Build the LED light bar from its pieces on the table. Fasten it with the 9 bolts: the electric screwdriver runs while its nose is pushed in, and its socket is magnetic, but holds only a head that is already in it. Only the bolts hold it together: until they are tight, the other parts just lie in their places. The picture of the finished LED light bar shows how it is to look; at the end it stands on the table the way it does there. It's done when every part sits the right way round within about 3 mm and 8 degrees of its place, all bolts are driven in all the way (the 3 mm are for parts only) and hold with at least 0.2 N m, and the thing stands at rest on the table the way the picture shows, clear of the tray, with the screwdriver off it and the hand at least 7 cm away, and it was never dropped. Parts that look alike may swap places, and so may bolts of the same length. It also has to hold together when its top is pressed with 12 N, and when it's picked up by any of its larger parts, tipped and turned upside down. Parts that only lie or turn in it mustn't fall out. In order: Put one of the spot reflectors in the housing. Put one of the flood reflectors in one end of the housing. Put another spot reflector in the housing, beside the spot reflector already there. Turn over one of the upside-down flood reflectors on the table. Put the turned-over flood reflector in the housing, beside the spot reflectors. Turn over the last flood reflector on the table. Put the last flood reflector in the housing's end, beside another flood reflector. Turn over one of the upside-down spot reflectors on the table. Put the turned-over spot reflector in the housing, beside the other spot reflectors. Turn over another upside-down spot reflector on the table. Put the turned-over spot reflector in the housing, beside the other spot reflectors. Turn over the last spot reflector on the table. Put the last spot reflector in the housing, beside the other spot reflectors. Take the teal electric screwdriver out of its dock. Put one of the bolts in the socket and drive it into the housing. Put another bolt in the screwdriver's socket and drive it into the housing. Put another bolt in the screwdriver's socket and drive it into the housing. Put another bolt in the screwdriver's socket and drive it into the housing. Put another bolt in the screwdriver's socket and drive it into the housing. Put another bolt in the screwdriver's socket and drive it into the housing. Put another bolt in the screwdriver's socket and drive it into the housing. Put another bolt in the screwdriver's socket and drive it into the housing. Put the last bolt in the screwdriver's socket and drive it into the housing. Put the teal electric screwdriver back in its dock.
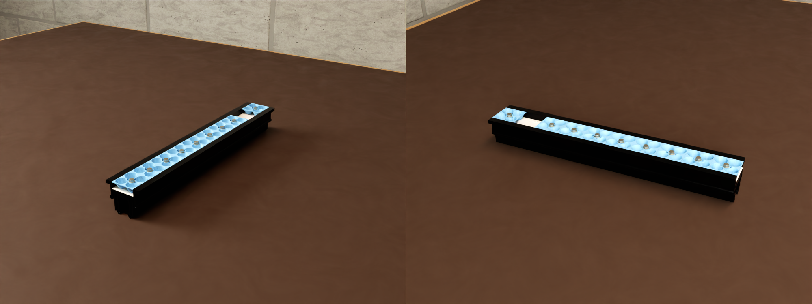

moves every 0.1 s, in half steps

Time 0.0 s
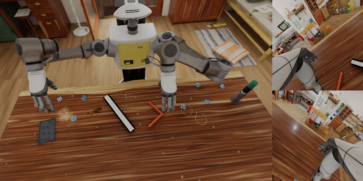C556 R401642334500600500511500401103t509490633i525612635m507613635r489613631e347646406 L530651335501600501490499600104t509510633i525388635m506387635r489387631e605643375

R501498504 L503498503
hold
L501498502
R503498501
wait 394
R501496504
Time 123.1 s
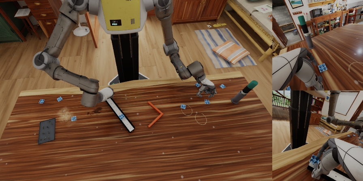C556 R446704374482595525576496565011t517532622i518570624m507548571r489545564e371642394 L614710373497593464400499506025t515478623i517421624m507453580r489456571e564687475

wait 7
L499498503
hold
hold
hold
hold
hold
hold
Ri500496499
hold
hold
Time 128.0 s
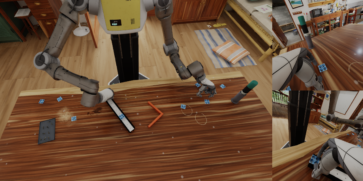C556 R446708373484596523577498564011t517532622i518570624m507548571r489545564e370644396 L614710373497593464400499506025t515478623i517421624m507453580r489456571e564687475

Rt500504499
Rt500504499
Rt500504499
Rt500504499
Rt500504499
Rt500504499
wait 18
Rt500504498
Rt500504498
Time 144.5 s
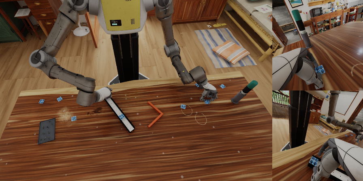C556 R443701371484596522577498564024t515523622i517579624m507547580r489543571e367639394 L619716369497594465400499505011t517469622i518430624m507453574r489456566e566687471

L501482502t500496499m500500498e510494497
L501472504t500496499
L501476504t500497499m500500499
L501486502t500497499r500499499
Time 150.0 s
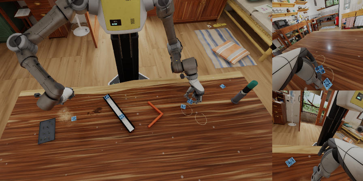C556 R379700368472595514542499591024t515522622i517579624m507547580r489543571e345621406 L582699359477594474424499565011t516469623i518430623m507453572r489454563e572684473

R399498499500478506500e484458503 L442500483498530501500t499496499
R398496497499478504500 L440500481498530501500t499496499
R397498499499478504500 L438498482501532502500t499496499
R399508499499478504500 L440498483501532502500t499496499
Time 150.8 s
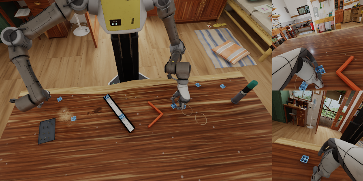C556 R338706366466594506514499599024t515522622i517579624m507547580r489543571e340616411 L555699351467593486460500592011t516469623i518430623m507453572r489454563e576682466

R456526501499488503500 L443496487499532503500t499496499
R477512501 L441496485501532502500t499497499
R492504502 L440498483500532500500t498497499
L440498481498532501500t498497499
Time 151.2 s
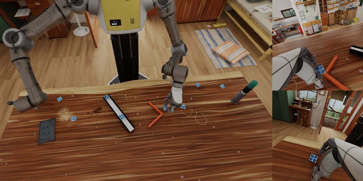C556 R331710366465594504509500600024t515522622i517579624m507547580r489543571e340618411 L542699348465593494483500598011t517469622i518430623m507453572r489454563e578680459

L442498483499530503500t498496499
L442498483499530503500t498496499
L440498481499532503500t498496499
L440498481501532502500t498497499
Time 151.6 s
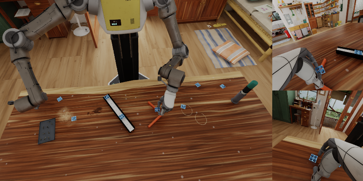C556 R331710366465593503509500600024t515522622i517579624m507547580r489543571e340618411 L528699344464593502506500600011t517468622i518430623m507453572r489454563e578677450

L444496482501532502500t498497499
L443496485498530501500t498497499
L443496485498530501500t498496499
L440498483499530503500t498496499
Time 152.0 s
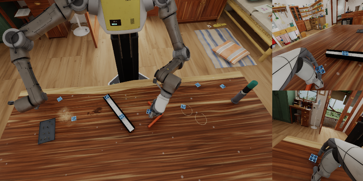C556 R331710366465593503509500600024t515522622i517579624m507547580r489543571e340618411 L516699341465593510528500596011t517468622i518430623m507453572r489454563e577673439

L438498484501532502500t498496499
L438498484501532502500t498497499
L440496483498532501500t498497499
L438496482498530501500t498497499
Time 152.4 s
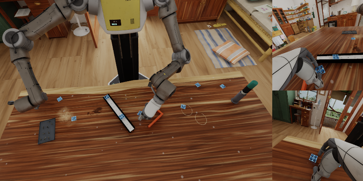C556 R331710366465593503509500600024t515522622i517579624m507547580r489543571e340618411 L502699338468593518550500587011t517468622i518430623m507453572r489454563e573669428

L436498483499530503500t498497499
L436506485501532502500t498496499
L441512485501532502500t498496499
L443516485498530501500t498497499
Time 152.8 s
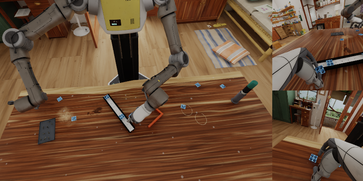C556 R331710366465593503509500600024t515522622i517579624m507547580r489543571e340617411 L490700335472593525566500575011t517468622i518430623m507453572r489454563e565663416

L445516484498528501500t498497499
L455512489500522500500t498497499
L470506493500516500500t498497499
L485502499t498497499
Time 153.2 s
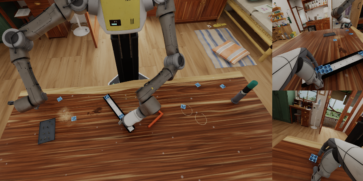C556 R331710366465593503509500600024t515522622i517579624m507547580r489543571e340617411 L479704332477593530580500560011t517468622i518430623m507453572r489454563e556659407

L496498501498502501500t498497499
Lt498497499
L503498501t498497499
Lt498496499
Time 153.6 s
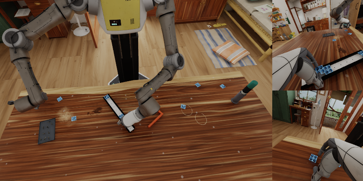C556 R331710366465593503509500600024t515522622i517579624m507547580r489543571e340617411 L479704332477593530581501559011t517468622i518430623m507453572r489454563e556658407

Lt498496499
Lt498497499
L501498504t498497499
Lt498497499
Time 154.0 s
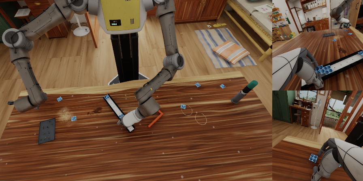C556 R331710366465593503509500600024t515522622i517579624m507547580r489543571e340617411 L478704332477593530581501559011t517468622i518430623m507453572r489454563e556658407

Lt498497499
Lt498496499
Lt498496499
Lt498497499
Lt498497499
Lt498497499
Lt498496499
Lt498496499
Lt498497499
Lt498497499
Lt498497499
Lt498496499
Lt498496499
Lt498497499
Lt498497499
Lt498497498
Lt498496498
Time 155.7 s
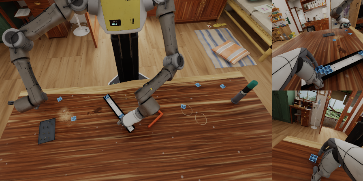C556 R331710366465593503509500600024t515522622i517579624m507547580r489543571e340617411 L478704332477593530581501559011t517468622i518430623m507453572r489454563e556658407

Lt498496499
Lt498496499
Lt498496499
Lt498496499
Lt498496499
Lt498496499
Lt498497499
Lt498497499
Lt498496499
Lt498496499
Lt498496499
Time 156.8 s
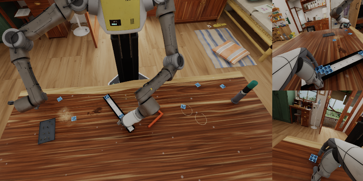C556 R331710366465593503509500600024t515522622i517579624m507547580r489543571e340617411 L478704332477593530581501559011t517468622i518430623m507453572r489454563e556658407

Lt498497499
Lt498497499
Lt498496499
Lt498496499
Lt498496499
Lt498497499
Lt498497499
Lt498496499
Lt498496499
Lt498496499
Lt498497499
Lt498497499
Lt498497499
Lt498496499
Lt498496499
Lt498496499
Lt498497499
Lt498497499
Lt498496499
Lt498496498
Lt498496498
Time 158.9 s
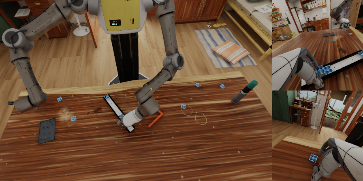C556 R331710366465593503509500600024t515522622i517579624m507547580r489543571e340617411 L478704332477593530581501559011t517468622i518430623m507453572r489454563e556658407

Lt498497499
Lt498497499
Lt498496499
Lt498496499
Lt498496499
Lt498496499
Lt498496499
Lt498496499
Lt498496499
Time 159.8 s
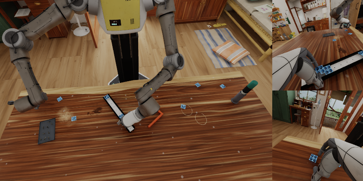C556 R331710366465593503509500600024t515522622i517579624m507547580r489543571e340617411 L478704332477593530581501559011t517468622i518430623m507453572r489454563e556658407

L501502502502500499500t498497499
L501508502t498497499
L500514500504500499500t498496499
L501518502504498499500t498496499
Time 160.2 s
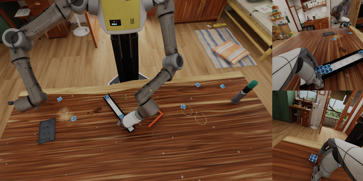C556 R331710366465593503509500600024t515522622i517579624m507547580r489543571e340617411 L478706332478592532581499559011t517468622i518430623m507453572r489454563e555658406

L501512502t498496499
L501508502t498497499
Lt498497499
Lt498496499
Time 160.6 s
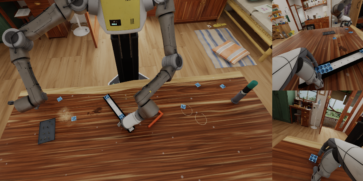C556 R331710366465593503509500600024t515522622i517579624m507547580r489543571e340617411 L478708332478592532580499560011t517468622i518430623m507453572r489454563e554658406

Lt498496499
Lt498496499
Lt498496499
Lt498496499
Lt498496499
Lt498496499
Lt498496499
Lt498496498
Lt498496498
Lt498497499
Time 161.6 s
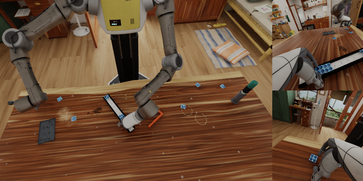C556 R331710366465593503509500600024t515522622i517579624m507547580r489543571e340617411 L478708332478592532580499560011t517468622i518430623m507453572r489454563e554659406

Lt498497499
Lt498496499
Lt498496499
Lt498496499
Lt498496499
Lt498496499
Lt498496499
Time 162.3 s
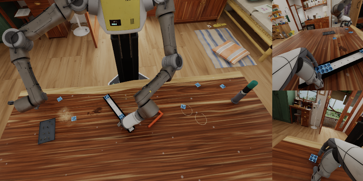C556 R331710366465593503509500600024t515522622i517579624m507547580r489543571e340617411 L478708332478592532580499560011t517468622i518430623m507453572r489454563e554659406

Lt498496499
Lt498496499
Lt498496499
Lt498496499
Lt498496499
Lt498496499
Lt498496499
Lt498496499
Lt498496499
Lt498496499
Lt498496498
Lt498496498
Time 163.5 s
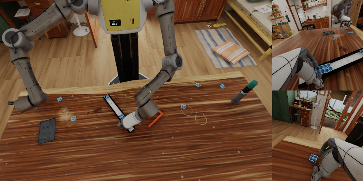C556 R331710366465593503509500600024t515522622i517579624m507547580r489543571e340617411 L478708332478592532580499560011t517468623i518430623m507453572r489454563e554659406

Lt498496499
Lt498496499
Lt498496499
Lt498496499
Lt498496499
Lt498496499
Lt498496499
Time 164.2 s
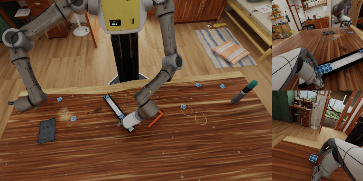C556 R331710366465593503509500600024t515522622i517579624m507547580r489543571e340617411 L478708332478592532580499560011t517468622i518430623m507453572r489454563e554659406

Lt498496499
Lt498496499
Lt498496499
Lt498496499
Lt498496499
Lt498496499
Lt498496498
Lt498496498
Lt498496499
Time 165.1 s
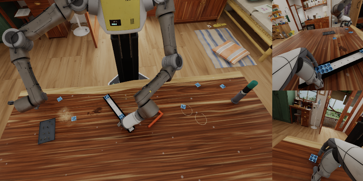C556 R331710366465593503509500600024t515522622i517579624m507547580r489543571e340617411 L478708332478592532580499560011t517468622i518430623m507453572r489454563e554659406

Lt498496499
Lt498496499
Lt498496499
Lt498496499
Lt498496499
Lt498496499
Lt498496499
Lt498496499
Lt498496499
Lt498496499
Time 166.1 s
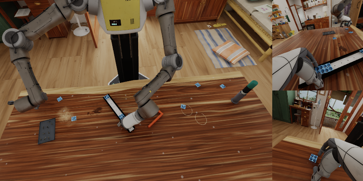C556 R331710366465593503509500600024t515522622i517579624m507547580r489543571e340617411 L478708332478592532580499560011t517468623i518430623m507453572r489454563e554659406

Lt498496499
Lt498496499
L501498504t498496498
L501498504503502501500t498496498
Lt498496499
Lt498496499
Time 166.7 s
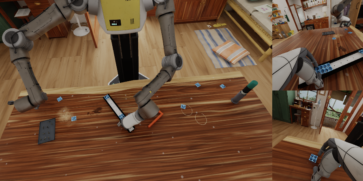C556 R331710366465593503509500600024t515522622i517579624m507547580r489543571e340617411 L478708332477592533581498559011t517468622i518430623m507453572r489454563e553658406

Lt498496499
Lt498496499
Lt498496499
Lt498496499
Lt498496499
Lt498497499
Lt498497499
Lt498496499
Lt498496499
Lt498496499
Lt498496499
Lt498497499
Lt498497499
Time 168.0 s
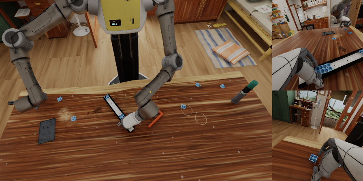C556 R331710366465593503509500600024t515522622i517579624m507547580r489543571e340617411 L478708332478592533581498559011t517468623i518430623m507453572r489454563e553658406

Lt498496499
Lt498496498
Lt498496498
Lt498497499
Lt498497499
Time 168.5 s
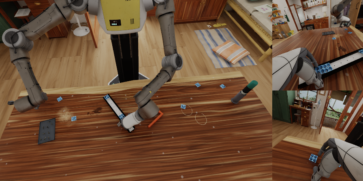C556 R331710366465593503509500600024t515522622i517579624m507547580r489543571e340617411 L478708332478592533581498559011t517469622i518430623m507453572r489454563e553658406

Lt498496499
Lt498496499
Lt498496499
Lt498496499
Lt498496499
Lt498496499
Lt498496499
Lt498497499
Lt498497499
Lt498496499
Lt498496499
Lt498496499
Lt498497499
Lt498497499
Lt498496499
Lt498496499
Lt498496499
Lt498497499
Lt498497499
Lt498497499
Lt498496499
Lt498496499
Lt498496499
Lt498497499
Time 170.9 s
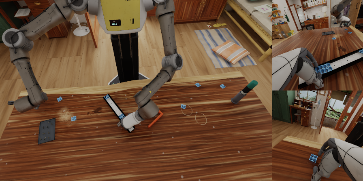C556 R331710366465593503509500600024t515522622i517579624m507547580r489543571e340617411 L478708332478592533581498559011t517468623i518430623m507453572r489454563e553658406

Lt498497499
Lt498497499
Lt498496499
Lt498496499
Lt498496499
Lt498497499
Lt498497498
Lt498497498
Lt498496499
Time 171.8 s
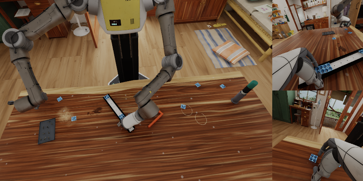C556 R331710366465593503509500600024t515522622i517579624m507547580r489543571e340617411 L478708332478592533581498559011t517469622i518430623m507453572r489454563e553658406

Lt498496499
Lt498496499
Lt498496499
Lt498496499
Lt498496499
Lt498496499
Lt498496499
Lt498497499
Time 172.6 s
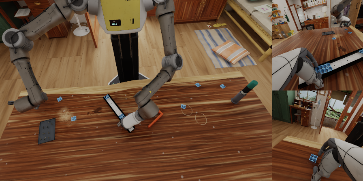C556 R331710366465593503509500600024t515522622i517579624m507547580r489543571e340617411 L478708332478592533581498559011t517468622i518430623m507453572r489454563e553658406

Lt498497499
Lt498496499
Lt499498499i501502499
Lt500499500i500501500
Lt500501500i500499500
hold
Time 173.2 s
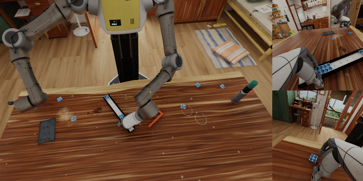C556 R331710366465593503509500600024t515522622i517579624m507547580r489543571e340617411 L478708332478592533581498559011t516469622i518430623m507453572r489454563e553658406

Lt500502500i500498500
Lt500502500
Lt499504500i499496500m500500503r500501503
hold
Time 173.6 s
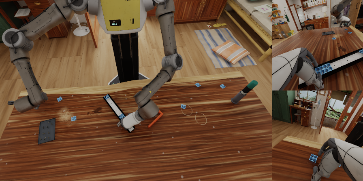C556 R331710366465593503509500600024t515522622i517579624m507547580r489543571e340617411 L478708332478592533581498559016t516472622i518427623m507453573r489455565e553658406

Lm500500503
Li500499500
L503496503t500502500i500498500
L503490503
L506482505t500502500i500498500m500500502r500501502
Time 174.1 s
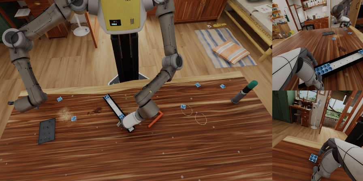C556 R331710366465593503509500600024t515522622i517579624m507547580r489543571e340617411 L478707332478592533581498559020t516474622i517424623m507453575r489455566e554658406

L509470510t500502500i500498500m500500503r500501503
L514464512t500502500m500500504r500501504
L514470512t500502500i500498500
L512480511m500500502r500500502
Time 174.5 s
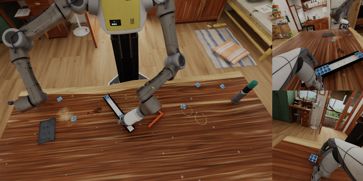C556 R331710366465593503509500600024t515522622i517579624m507547580r489543571e340617411 L481701334478592533581498559023t515477622i517422623m507453579r490457570e558658407

hold
L503496503
hold
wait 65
R501498504t500501500i500499500
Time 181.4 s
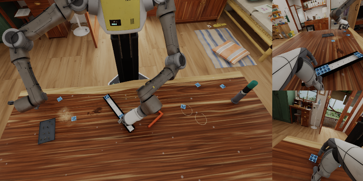C556 R331710366465593503509500600024t515522622i517579624m507547580r489543571e340617411 L481700334478592533581498559024t515477622i517421623m507453580r489457571e559658407

R499502509
R495508516498498501500
R493516525t500501500i500499500
R494522527
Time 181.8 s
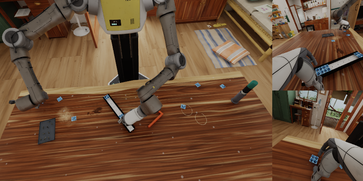C556 R330712369464593503508500600023t515523622i517578624m507547580r489543571e339618413 L481700334478592533581498559024t515477622i517421623m507453580r489457571e559658407

R494524521
R496522514
R500514506e508508491 L503498501
R503506503
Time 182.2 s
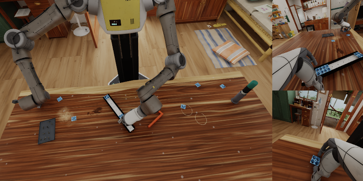C556 R329717372464593503508500600022t515524622i517578624m507547580r489543571e339620414 L481700334478592533581498559024t515477622i517421623m507453580r489457571e559658407

R503500501
hold
Rt500502500i500498500
Rt501505500i501494500
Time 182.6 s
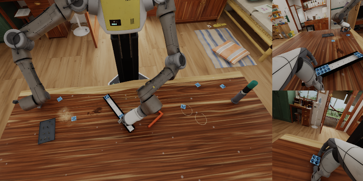C556 R329718371464593502508501600021t515525622i517577624m507547580r489543571e339620414 L481700334478592533581498559024t515477622i517421623m507453580r489457571e559658407

Rt501509500i500495500
Rt501505500i501495500
Rt501505500i501495500
Rt500501499i500498499
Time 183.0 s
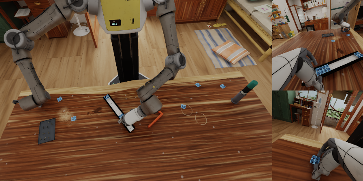C556 R329718371464593503508501600012t516530622i518571624m507547580r489543571e339619414 L481700334478592533581498559024t515477622i517421623m507453580r489457571e559658407

Rt500504499i500496498m500500498r500501498
Rm500500496r500500497
Rt500504499r500500497
R503496501m500500497r500500497
R501494502m500500497r500500497
